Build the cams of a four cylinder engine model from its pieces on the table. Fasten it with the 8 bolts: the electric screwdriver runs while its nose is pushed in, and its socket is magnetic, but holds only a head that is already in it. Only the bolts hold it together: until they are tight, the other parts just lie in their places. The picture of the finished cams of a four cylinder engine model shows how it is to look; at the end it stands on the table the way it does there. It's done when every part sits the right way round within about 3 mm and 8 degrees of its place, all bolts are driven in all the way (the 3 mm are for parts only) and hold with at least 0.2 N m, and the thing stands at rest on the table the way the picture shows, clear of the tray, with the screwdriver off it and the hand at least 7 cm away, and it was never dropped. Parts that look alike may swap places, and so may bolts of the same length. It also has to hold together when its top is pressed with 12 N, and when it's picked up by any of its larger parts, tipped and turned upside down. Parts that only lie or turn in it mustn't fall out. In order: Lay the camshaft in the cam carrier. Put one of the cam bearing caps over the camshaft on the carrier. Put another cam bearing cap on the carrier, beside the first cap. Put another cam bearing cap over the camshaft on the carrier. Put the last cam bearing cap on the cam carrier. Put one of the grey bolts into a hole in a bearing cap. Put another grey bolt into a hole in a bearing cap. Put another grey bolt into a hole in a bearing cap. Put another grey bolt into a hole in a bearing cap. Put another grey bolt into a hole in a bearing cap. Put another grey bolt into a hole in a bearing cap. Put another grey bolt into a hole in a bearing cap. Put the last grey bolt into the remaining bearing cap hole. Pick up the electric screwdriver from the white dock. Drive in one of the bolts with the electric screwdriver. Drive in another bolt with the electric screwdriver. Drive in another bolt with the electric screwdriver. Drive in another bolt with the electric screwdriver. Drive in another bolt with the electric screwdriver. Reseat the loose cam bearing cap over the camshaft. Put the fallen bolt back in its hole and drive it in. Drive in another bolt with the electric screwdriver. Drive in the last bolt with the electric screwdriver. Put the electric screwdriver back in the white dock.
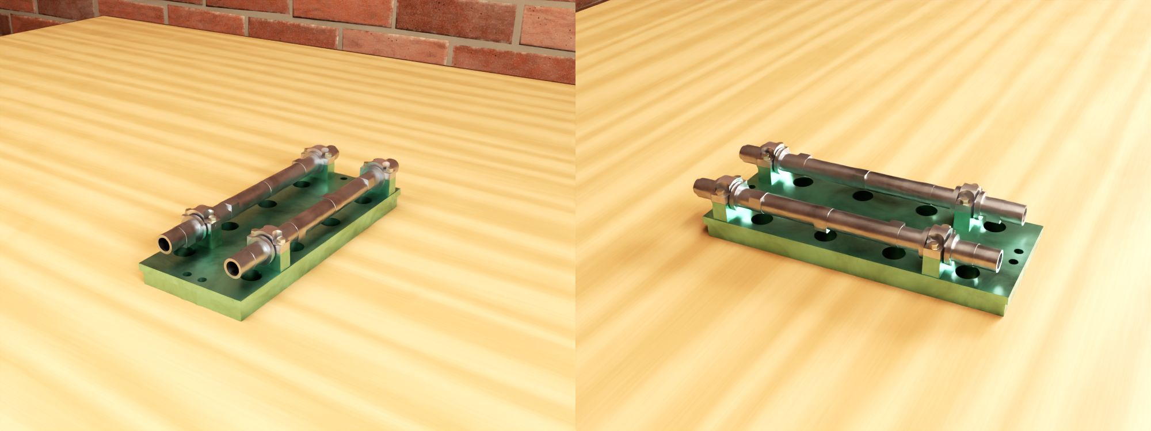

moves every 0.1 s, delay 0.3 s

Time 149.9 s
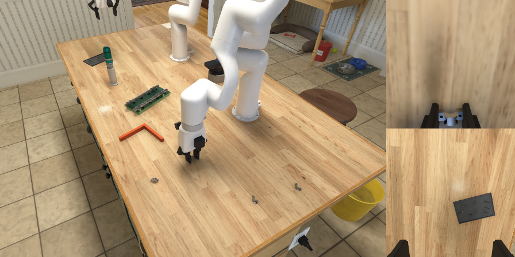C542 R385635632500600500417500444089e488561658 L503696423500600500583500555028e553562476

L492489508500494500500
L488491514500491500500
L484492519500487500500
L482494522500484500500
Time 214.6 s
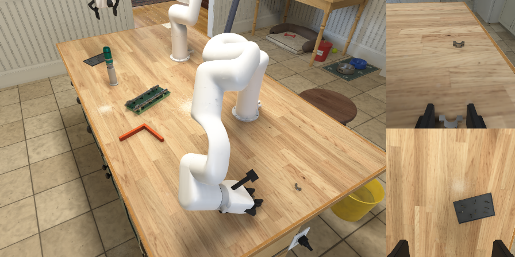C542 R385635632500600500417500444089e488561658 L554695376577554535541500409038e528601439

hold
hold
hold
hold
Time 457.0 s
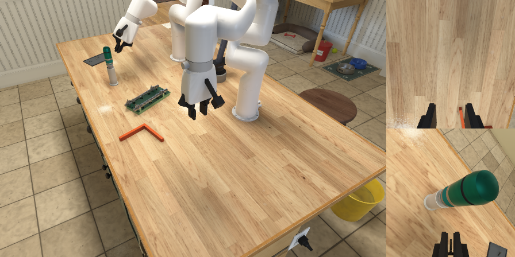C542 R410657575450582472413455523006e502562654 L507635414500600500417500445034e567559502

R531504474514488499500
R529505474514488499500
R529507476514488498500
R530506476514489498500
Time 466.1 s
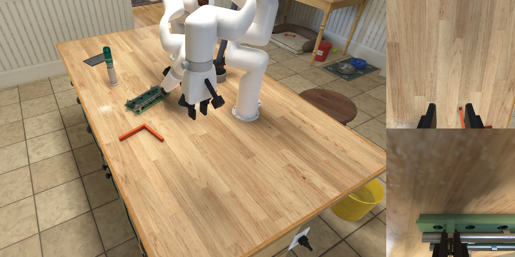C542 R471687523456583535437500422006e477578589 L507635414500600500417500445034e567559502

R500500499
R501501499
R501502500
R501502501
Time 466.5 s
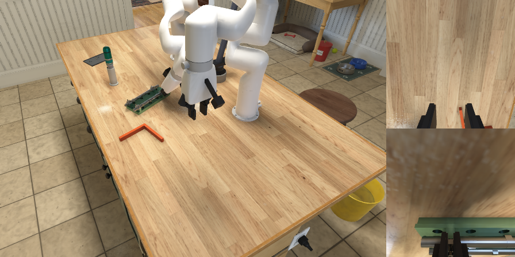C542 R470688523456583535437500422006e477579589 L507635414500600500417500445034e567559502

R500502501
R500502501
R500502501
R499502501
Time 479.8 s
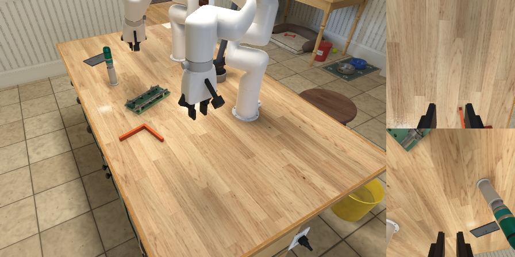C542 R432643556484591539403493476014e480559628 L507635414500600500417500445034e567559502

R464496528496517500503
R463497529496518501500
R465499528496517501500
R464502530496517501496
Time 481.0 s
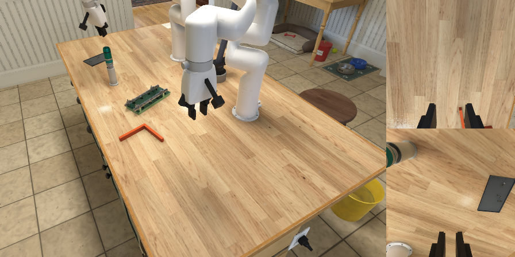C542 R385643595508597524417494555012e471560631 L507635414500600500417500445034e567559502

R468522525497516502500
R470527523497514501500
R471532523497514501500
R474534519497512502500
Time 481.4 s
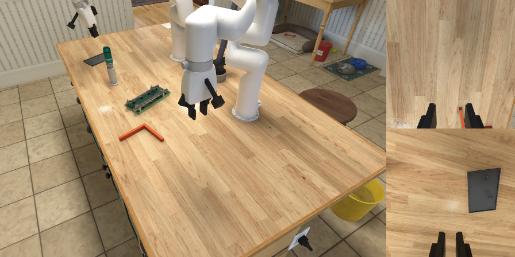C542 R372648606512598518432495573012e461563629 L507635414500600500417500445034e567559502

R477536517498511502500
R480538516498510501500
R484538512498507501500e479516494
R488535510498506501500
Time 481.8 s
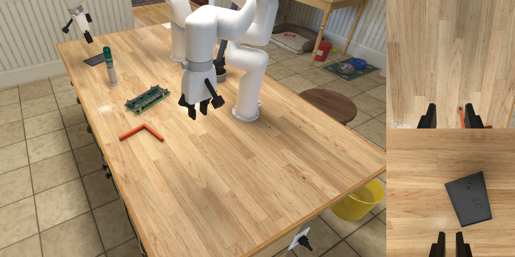C542 R359661616514598511450498586012e449569627 L507635414500600500417500445034e567559502

R493528505499504501500
R495521505500503501500
R498513501
R500507501
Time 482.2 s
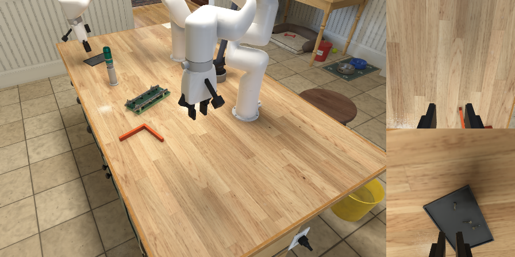C542 R350679623514599505463500593012e439576625 L507635414500600500417500445034e567559502

hold
hold
hold
hold
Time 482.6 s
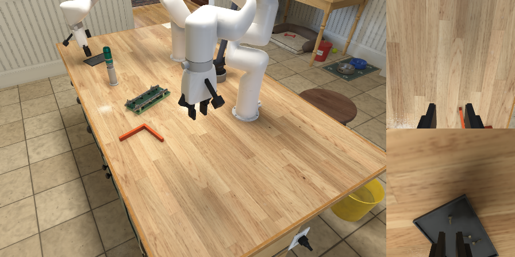C542 R349685624514599505466500594012e436578625 L507635414500600500417500445034e567559502

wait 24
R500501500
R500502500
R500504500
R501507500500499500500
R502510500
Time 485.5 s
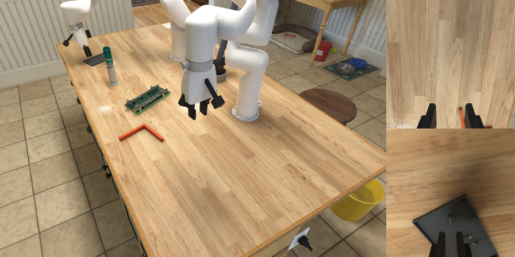C542 R349686624513599505466500594012e436578625 L507635414500600500417500445034e567559502

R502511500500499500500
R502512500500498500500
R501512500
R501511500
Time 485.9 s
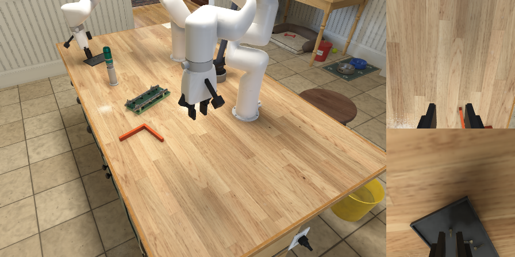C542 R349689624514599505465500594012e436579625 L507635414500600500417500445034e567559502

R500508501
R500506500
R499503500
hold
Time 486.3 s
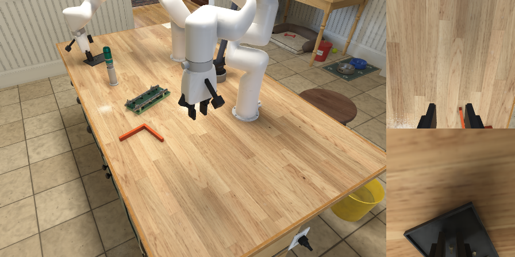C542 R350694625514599505463500593012e434580624 L507635414500600500417500445034e567559502

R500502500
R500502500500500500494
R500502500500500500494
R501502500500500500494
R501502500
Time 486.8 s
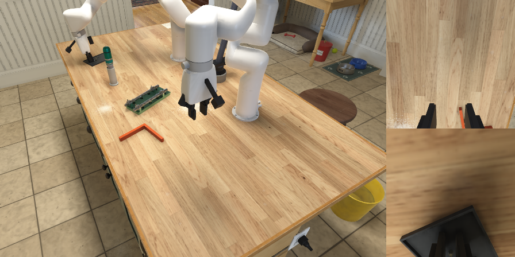C542 R350695625513599505463500593012e434581624 L507635414500600500417500445034e567559502

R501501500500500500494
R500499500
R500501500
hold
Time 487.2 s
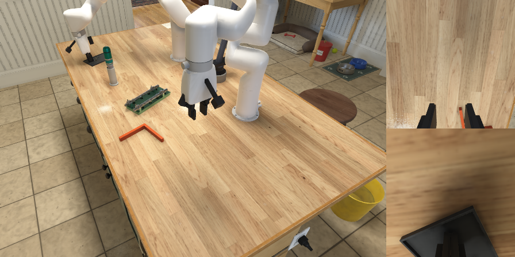C542 R350695625513599505463500593000e434581624 L507635414500600500417500445034e567559502

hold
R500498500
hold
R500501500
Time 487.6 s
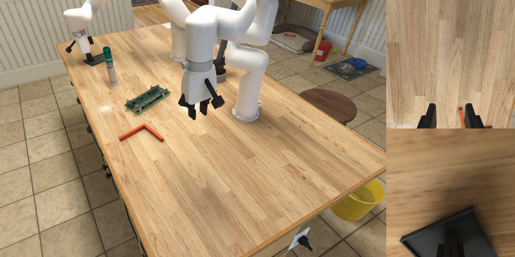C542 R350695625513599505463500593000e434581624 L507635414500600500417500445034e567559502

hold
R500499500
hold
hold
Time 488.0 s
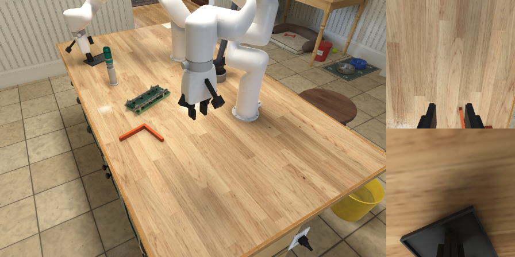C542 R350695625513599505463500593000e434581624 L507635414500600500417500445034e567559502

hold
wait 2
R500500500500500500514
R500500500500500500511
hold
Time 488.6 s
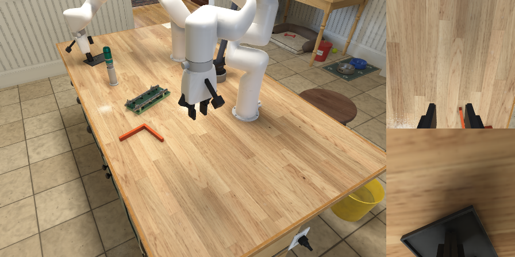C542 R350695625513599505463500593000e434581624 L507635414500600500417500445034e567559502

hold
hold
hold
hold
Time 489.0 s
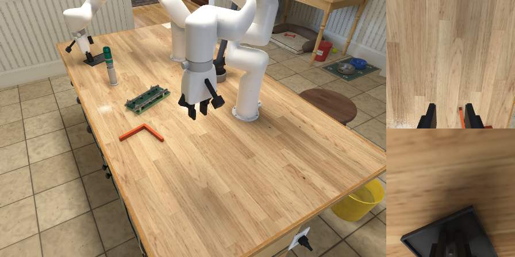C542 R349695625513599505463500593011e434581624 L507635414500600500417500445034e567559502

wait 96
R500499500
R501497500500501500500
R500495500500503500500
R500494501501505499500
R500494501502508499500
R500494500502511499500
R500495500503514498500
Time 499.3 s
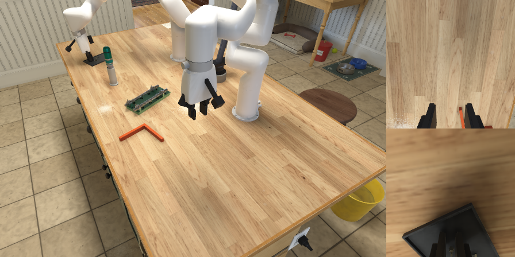C542 R350694625513599505465500594011e434580624 L507635414500600500417500445034e567559502

R500497500504516498500
R501498499504517498500
R500497500504517499500
R500498502505517499500
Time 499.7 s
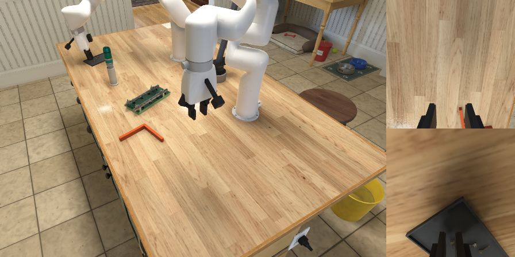C542 R350691625516599506481497598011e434581624 L507635414500600500417500445034e567559502

R501499499505517498500
R500497499505517498500
R499496501505518499500
R500498499505517499500
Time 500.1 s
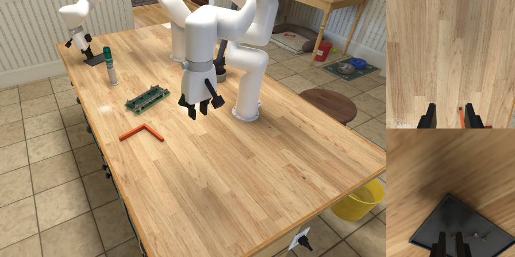C542 R350690625520598508507491599011e433582621 L507635414500600500417500445034e567559502

R500498500506516499500
R500498501506517499500
R500498500506517499500
R501498499506517498500
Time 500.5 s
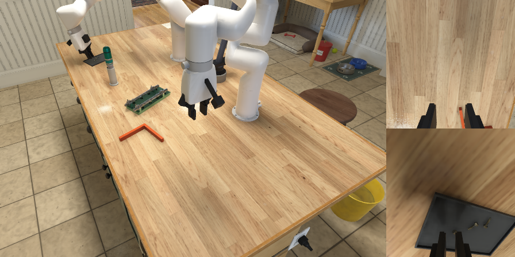C542 R350689625524597509530484594011e432584619 L507635414500600500417500445034e567559502

R500497499506516499500
R500498502506517499500
R500498500506517499500
R500497500507517499500
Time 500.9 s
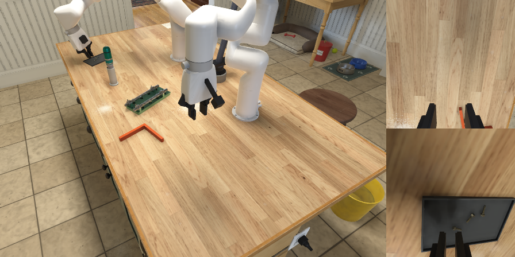C542 R350688624529595511555474579011e431587617 L507635414500600500417500445034e567559502

R500498500507516499500
R499497499507516500500
R500498501508517500500
R501498500508516499500
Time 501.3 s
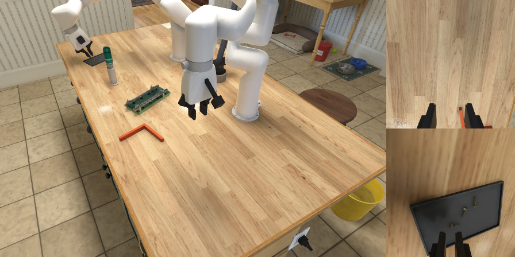C542 R350687625533593513573466560011e429590616 L507635414500600500417500445034e567559502

R500498500507516499500
R500498500508516500500
R500497501508516500500
R501497499508516500500
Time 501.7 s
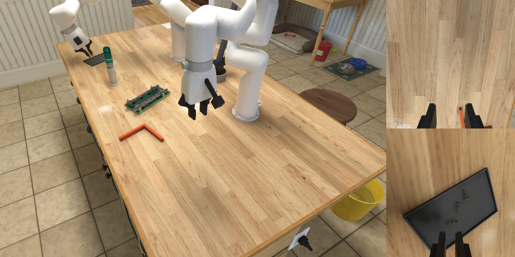C542 R350686625537592515585460535011e427593614 L507635414500600500417500445034e567559502

R500497501508516500500
R500498499508515500500
R500498501509515500500
R500498501509515500500
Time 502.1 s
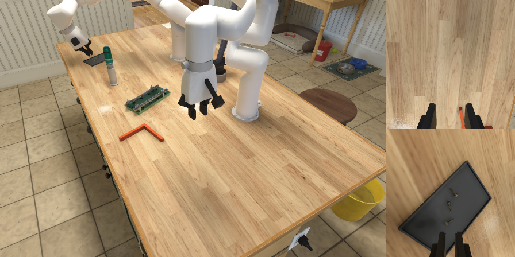C542 R350685625541590516590457512011e426596613 L507635414500600500417500445034e567559502

R500498500509515500500
R500498500509516500500
R500497500509516500500
R500497500509515500500
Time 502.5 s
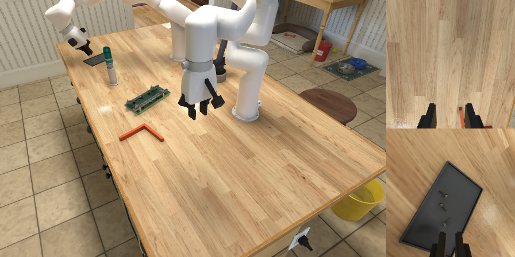C542 R350684625544588517589458484011e424599612 L507635414500600500417500445034e567559502

R500498500510515500500
R500498501510515501500
R501498500510515501500
R500497500510515500500
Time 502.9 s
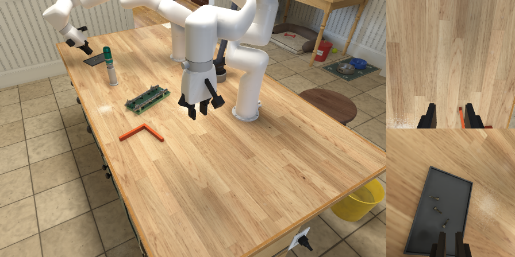C542 R350682625549585519581463455011e422604613 L507635414500600500417500445034e567559502

R500498500510515500500
R500498501510514501500
R500497499511514501500
R501498500511514501500
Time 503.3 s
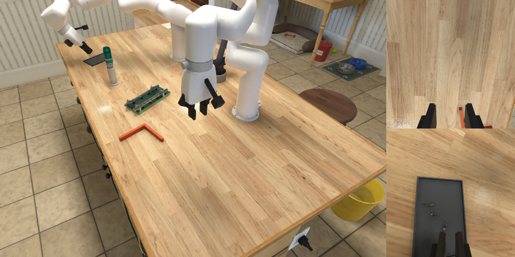C542 R350681625553583520568473432011e420608613 L507635414500600500417500445034e567559502

R501500502510514501500
R501501500509512501500
R503505501508510500500
R504508501506508500500
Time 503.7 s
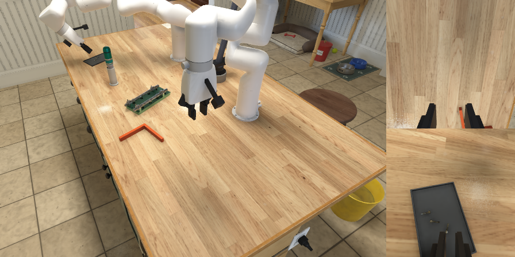C542 R350680625556580522552487416011e417613615 L507635414500600500417500445034e567559502

R503509502504505500500
R503509501502502500500
R503508501501501500500
hold
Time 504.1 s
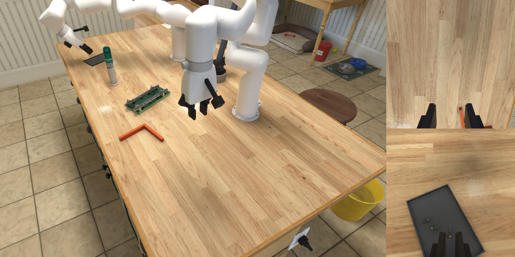C542 R351682625559578522538498407011e416616616 L507635414500600500417500445034e567559502

R500501500
hold
hold
hold
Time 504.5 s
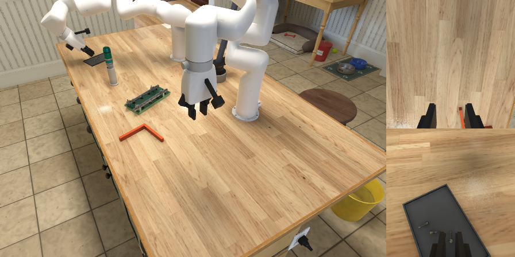C542 R352685626559577522535500407011e417616615 L507635414500600500417500445034e567559502

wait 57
R501502500
R502504501
R503506501500499500500
R503508502
R504511502
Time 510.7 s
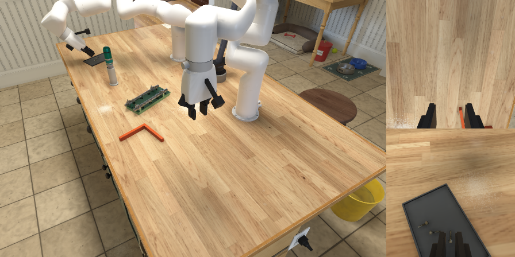C542 R353686626559577522536500407011e417616615 L507635414500600500417500445034e567559502

R504512502
R503510501500499501500
R502509500
R500507500
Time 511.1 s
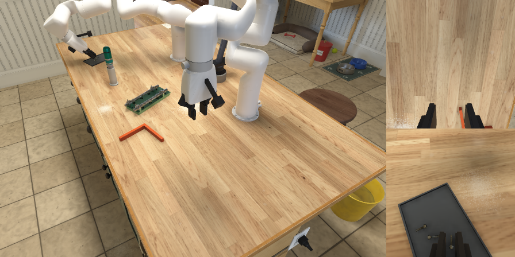C542 R354690627559577523536500407011e418615612 L507635414500600500417500445034e567559502

R500506500
R500504500
hold
hold
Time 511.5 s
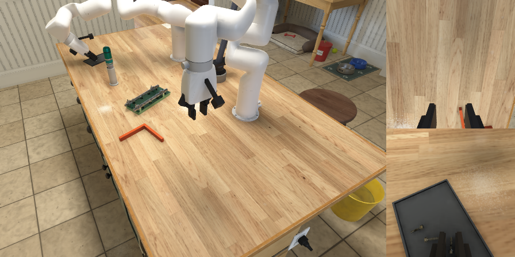C542 R355694627559578523537500407011e419615611 L507635414500600500417500445034e567559502

R500501500500500500494
R500501500500500500494
R500501500500500500494
hold
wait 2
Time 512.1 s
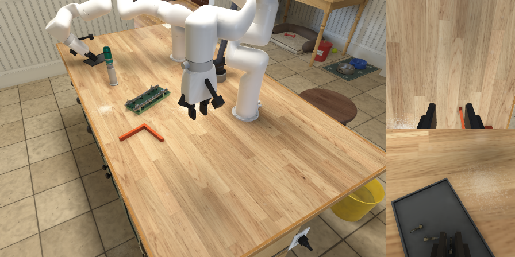C542 R355694627558578523537500407007e418616611 L507635414500600500417500445034e567559502

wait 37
R500500500
R500498500
R500495499499499500500
R500492497499497500500
R499491494498495499500
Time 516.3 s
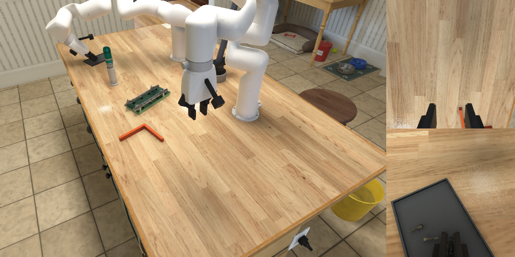C542 R355694627558578523537500407006e418616611 L507635414500600500417500445034e567559502

R499491491497492499500
R499491489496489499500
R499492483494486498500
R500495483494485497500
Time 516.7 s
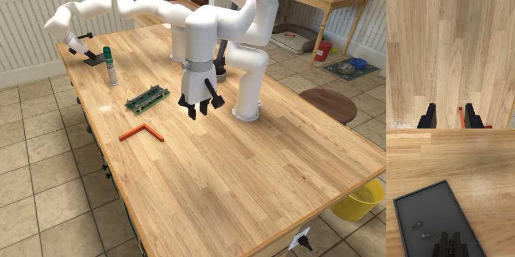C542 R355691625558578525542497410006e419614610 L507635414500600500417500445034e567559502

R499495482494484498500
R499495480494483498500e507498488
R500496481494483497500
R501497482494484497500
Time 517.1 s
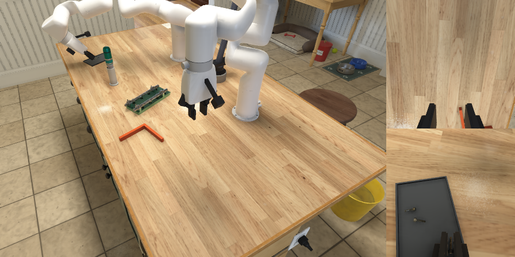C542 R354688619555578529558490419006e421612607 L507635414500600500417500445034e567559502

R501496481494484497500
R503496478494483497500
R504497479495483497500
R503496481495483497500
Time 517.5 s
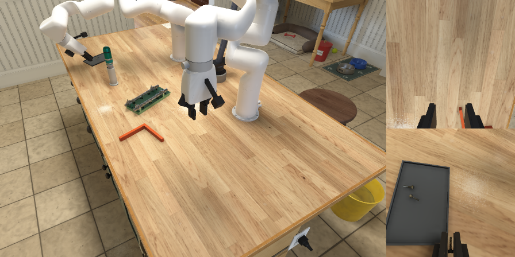C542 R354686610549580535578479440006e424611603 L507635414500600500417500445034e567559502

R504497480495482496500
R504497480495483496500
R504497480495484496500
R505496479495483496500
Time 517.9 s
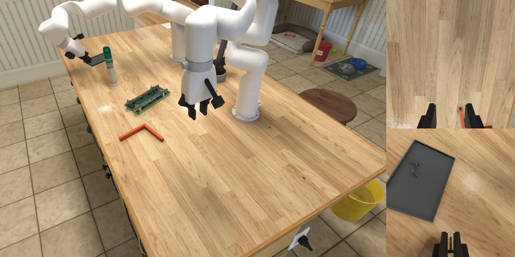C542 R355684601543581541589470465006e427608599 L507635414500600500417500445034e567559502

R506497479496483496500
R507497478496482495500
R507498479496483495500
R506497479496483495500
